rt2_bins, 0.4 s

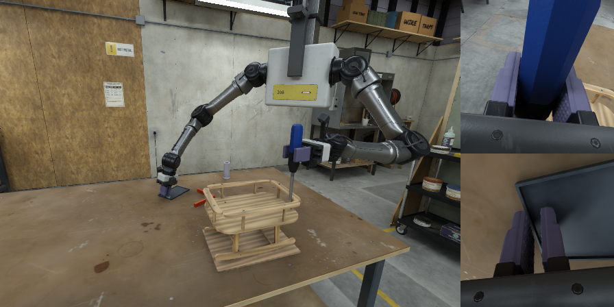R 447 -523 26, 20 -12 -97, -98 4 -21, 11. L 553 151 369, 88 -47 -1, -47 -88 0, 32. Base. Camera 1154 319 519, -82 -51 -25, -54 84 3

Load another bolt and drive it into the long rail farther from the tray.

0 128 128 123 128 128 128 225 128 128 128 128 128 128 201 128 128 128
